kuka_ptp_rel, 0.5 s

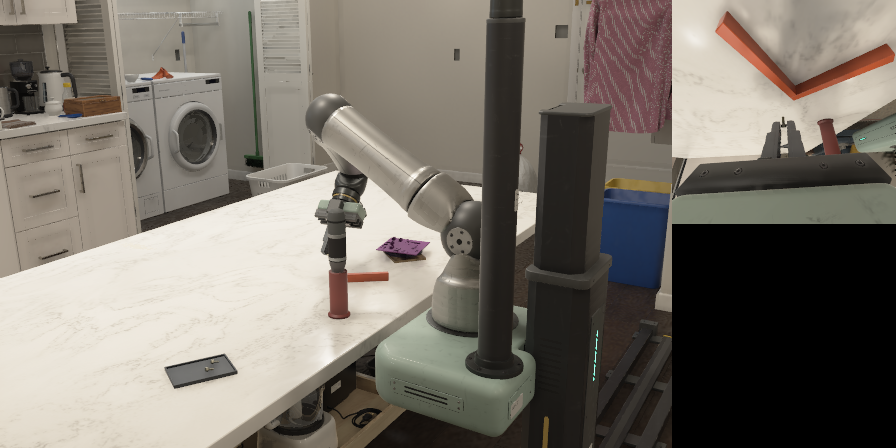R joints 2 59 -52 90 61 100 11, 494 -182 77, -9 67 -74, -99 -13 0, 9. Torso joints 442. Base. Camera -466 1115 604, 56 -78 -28, -82 -58 -3

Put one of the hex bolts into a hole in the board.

PTP_REL {A1 21.05, A2 -0.04, A3 11.62, A4 -5.56, A5 4.06, A6 1.22, A7 11.13}
GRIP(7.7)
